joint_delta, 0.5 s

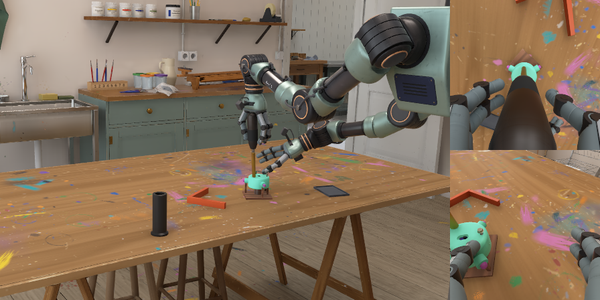R joints 40 -12 35 52 -43 4, 711 50 86, 51 70 -50, 84 -53 11, 120, tips 0 -69 145, 12 68 147, -12 68 147. L joints 50 -8 61 -3 -110 -165, 643 152 202, 1 -6 -100, 99 17 0, 54, tips 0 36 146, 12 -35 147, -12 -35 147. Torso joints 741. Base. Camera -803 1298 553, 80 -57 -21, -58 -82 3

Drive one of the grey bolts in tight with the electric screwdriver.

R500499498497506496499t500500500i500500500m500500500 L491514517527498498501t500500500i500500500m500500500 B500500500
